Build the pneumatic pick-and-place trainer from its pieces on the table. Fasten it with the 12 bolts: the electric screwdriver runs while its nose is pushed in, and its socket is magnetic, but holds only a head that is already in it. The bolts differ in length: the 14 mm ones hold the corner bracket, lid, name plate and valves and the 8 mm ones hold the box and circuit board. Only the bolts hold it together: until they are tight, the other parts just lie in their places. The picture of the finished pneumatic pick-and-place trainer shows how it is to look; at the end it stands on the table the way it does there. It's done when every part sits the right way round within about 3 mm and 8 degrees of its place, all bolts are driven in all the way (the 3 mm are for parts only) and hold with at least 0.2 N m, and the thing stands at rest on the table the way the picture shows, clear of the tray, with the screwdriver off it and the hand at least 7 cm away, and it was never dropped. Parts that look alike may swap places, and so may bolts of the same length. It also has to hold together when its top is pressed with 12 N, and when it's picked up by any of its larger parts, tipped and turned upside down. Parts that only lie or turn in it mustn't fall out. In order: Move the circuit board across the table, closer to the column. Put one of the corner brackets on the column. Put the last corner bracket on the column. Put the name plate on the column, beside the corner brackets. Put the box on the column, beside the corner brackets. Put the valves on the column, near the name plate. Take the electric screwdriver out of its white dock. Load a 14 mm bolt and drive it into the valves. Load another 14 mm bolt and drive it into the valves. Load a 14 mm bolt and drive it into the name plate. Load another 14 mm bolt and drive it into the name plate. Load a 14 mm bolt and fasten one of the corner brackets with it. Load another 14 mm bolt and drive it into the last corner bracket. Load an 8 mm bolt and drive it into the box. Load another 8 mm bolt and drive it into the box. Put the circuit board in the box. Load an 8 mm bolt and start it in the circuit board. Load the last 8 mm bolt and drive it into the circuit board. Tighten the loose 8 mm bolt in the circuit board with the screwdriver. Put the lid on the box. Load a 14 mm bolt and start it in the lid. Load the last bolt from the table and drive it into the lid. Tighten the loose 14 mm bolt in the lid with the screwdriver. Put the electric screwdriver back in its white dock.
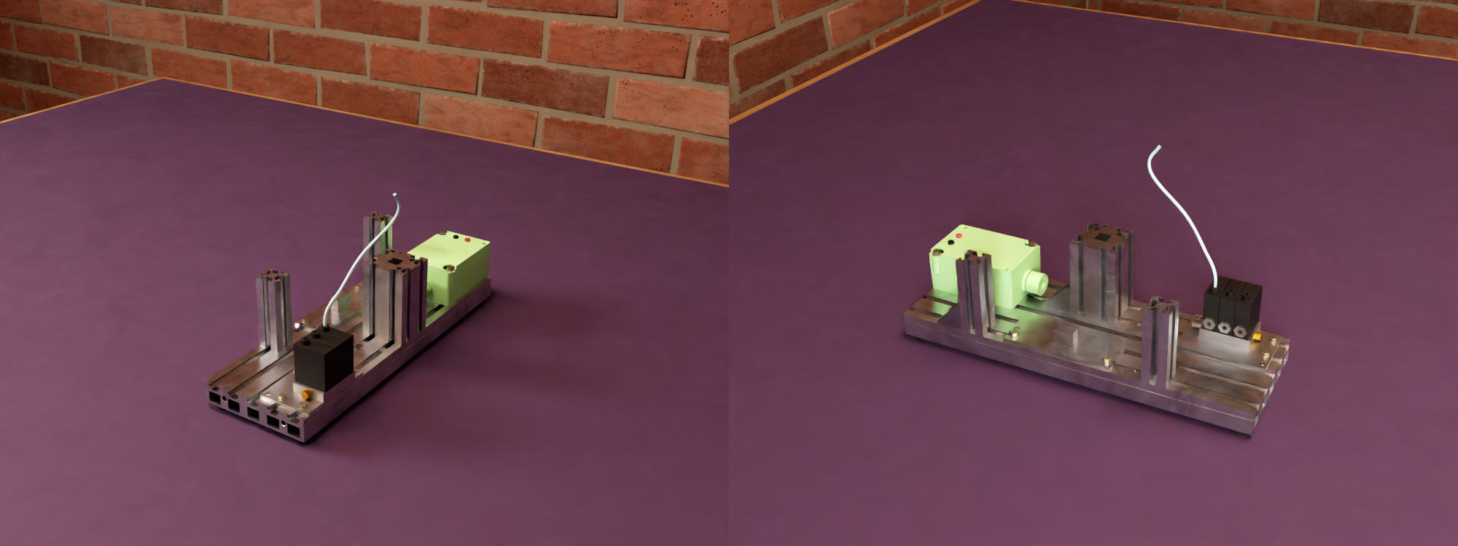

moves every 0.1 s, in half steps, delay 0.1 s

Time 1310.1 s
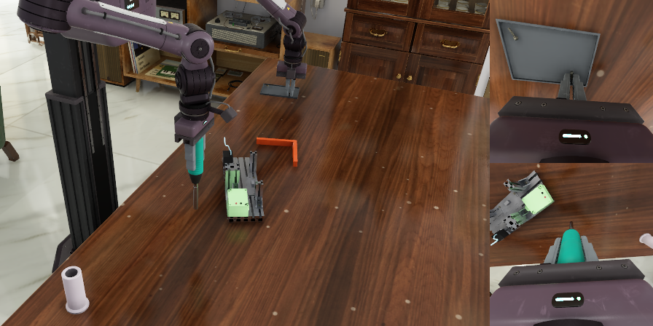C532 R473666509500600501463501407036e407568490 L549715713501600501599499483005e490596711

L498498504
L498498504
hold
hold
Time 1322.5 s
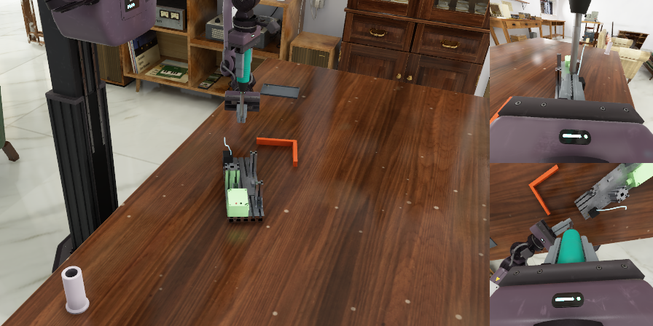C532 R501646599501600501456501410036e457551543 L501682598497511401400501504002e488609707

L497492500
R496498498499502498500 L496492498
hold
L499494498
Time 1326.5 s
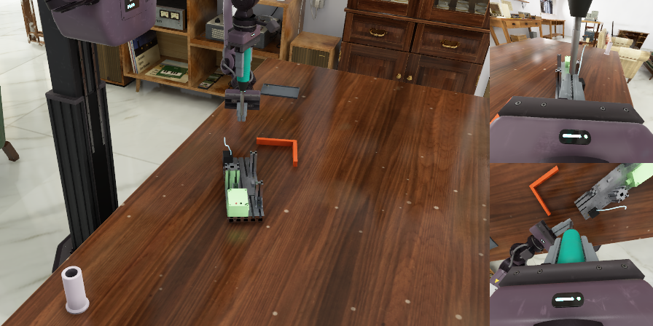C532 R501645599501600501455501411036e457551543 L501682598496511401400501504002e488608708

hold
hold
L496494501
hold
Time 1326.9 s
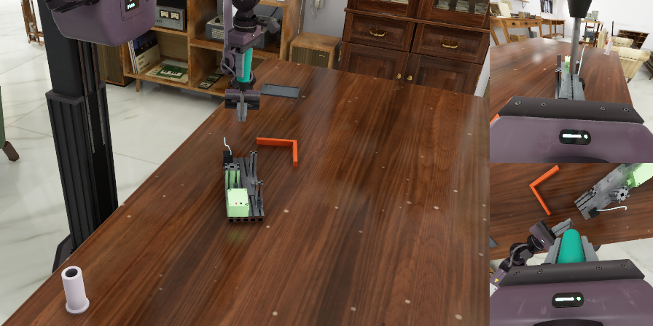C532 R501645598501600502456502410036e457551542 L501681598496512401400501504002e488608708

L496496498
L496496495
L499494496
L500494497
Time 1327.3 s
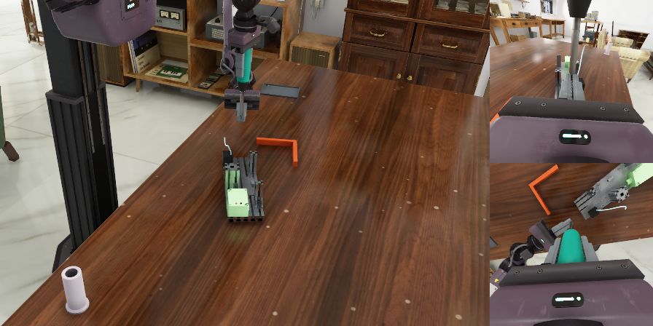C532 R501645598500600501456501410036e457551542 L500681598497511401400501504002e488608708

L502494499
L500496500
L498496501
L497494503
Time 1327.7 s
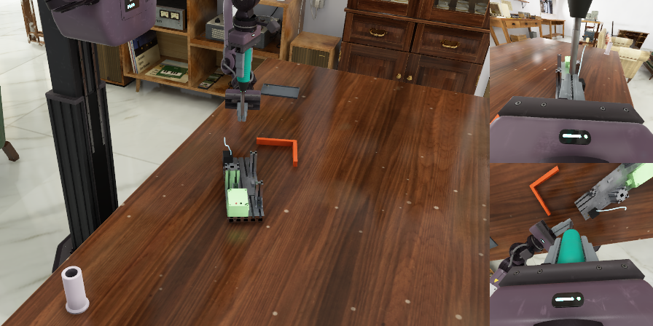C532 R501645598501600501456502410036e457551542 L501681598496511401400501504002e488608708

L494494502
L493496498
L493496495
L495496494
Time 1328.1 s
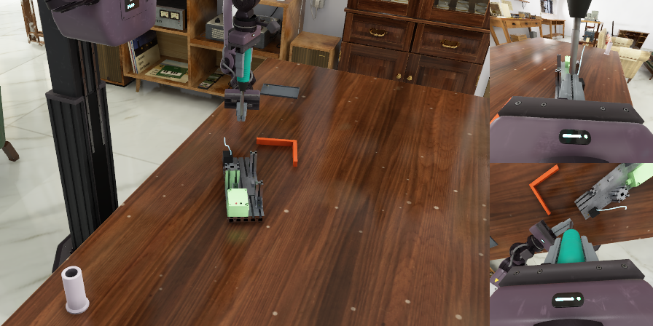C532 R501645598500600501456501410036e457551542 L500681598497511401400501504002e488608708

L499494493
L502494496
L503494500
R496502501501486502500
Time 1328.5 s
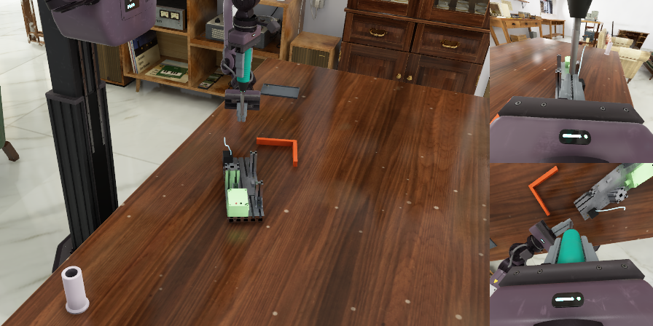C532 R501645598501600500456501410036e457551543 L501681597496511401400501504002e488608708

R494502500501470502500 L497496503
R494500500501460502500e498488510
R496500498501456502500
R496500498500456500500
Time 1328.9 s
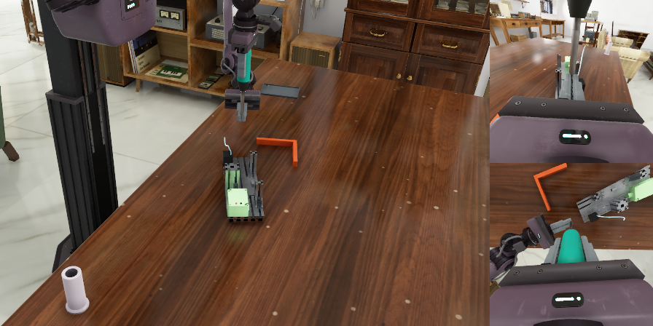C532 R501645598500600501477501403036e457549543 L501681598496511401400501504001e488608708

R496502501500458500500
R496502501498458501500
R496500501498456501500
R494500500500456500500
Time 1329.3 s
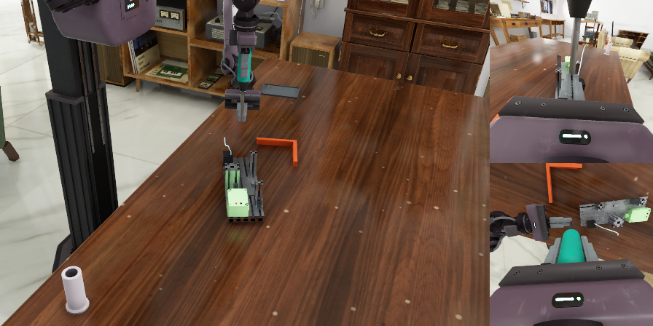C532 R501645599500600501510501400036e456547545 L501681598496511401400501504002e488608708

R493500498500458500500
R496500498500458500500
R496500498500458500500
R497500500500456500500
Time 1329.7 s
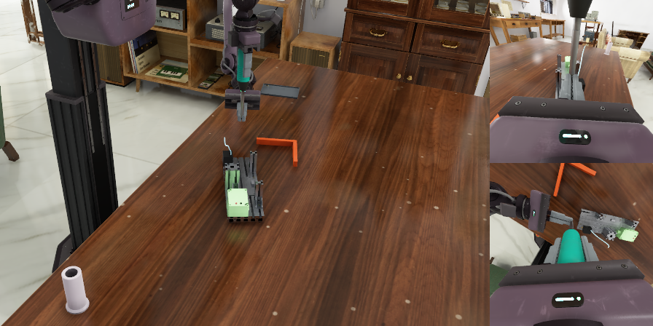C532 R501645599500600501541501409036e455544546 L501681598496511401400501504001e488608708

R497500500498458501500e497488518
hold
R494500500500504500500 L496494498
R496500498500514500500 L496494498
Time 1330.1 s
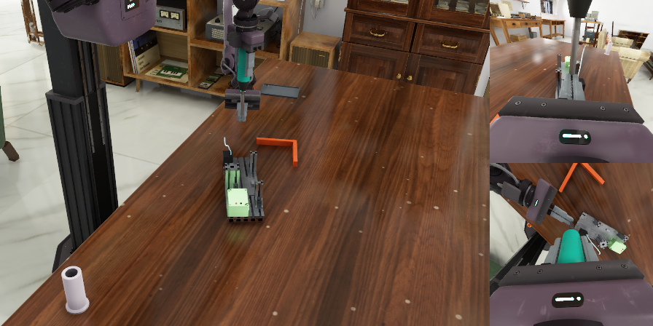C532 R501645599499600500559501419036e454542548 L501681598496511401400501504002e488608708

hold
L497494500
hold
hold
hold
